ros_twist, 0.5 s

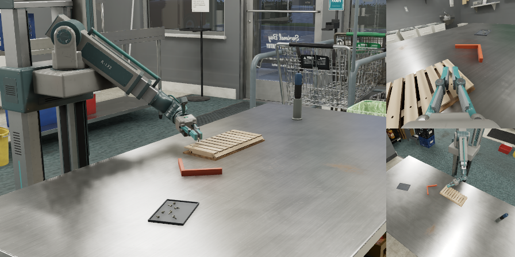R 560 131 63, 84 -50 -19, -52 -85 -8, 6. Base. Camera 1687 -1411 578, -58 78 -25, 81 59 -1

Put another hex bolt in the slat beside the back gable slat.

twist: {linear: {x: -0.003, y: 0.005, z: -0.006}, angular: {x: -0.03, y: 0.01, z: 0.01}}
gripper: {position: 0.000}
cmd_vel: {linear: {x: 0.000, y: 0.000}, angular: {z: 0.000}}
